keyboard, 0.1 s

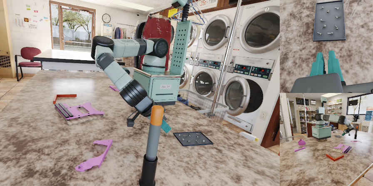R 139 305 567, 65 70 30, 39 3 -92, 11. Camera 371, 3 28 96, 99 -10 0

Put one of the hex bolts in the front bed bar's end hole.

> d21 f3 s2 i1 q3 l2
